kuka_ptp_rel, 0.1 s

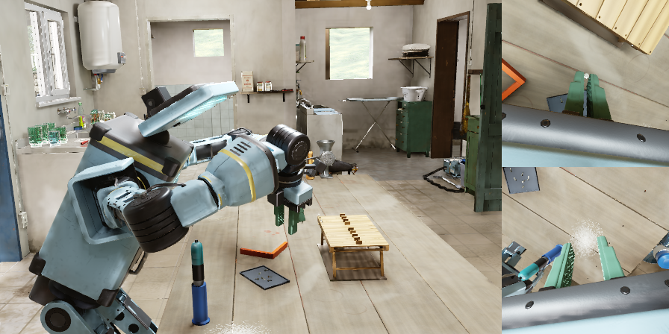R joints 131 66 -80 99 -65 99 -2, 476 -337 1064, -1 33 -94, 65 -71 -26, 32. L joints 126 36 -95 103 -93 73 83, 553 121 932, 23 -17 -96, 24 -94 23, 6. Torso joints 379. Base. Camera 412 -1387 1416, -1 98 -20, 100 1 -3

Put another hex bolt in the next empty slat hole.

L: PTP_REL {A1 0.83, A2 1.62, A3 -2.11, A4 1.71, A5 -6.28, A6 -1.61, A7 -1.44}
L: GRIP(0.1)
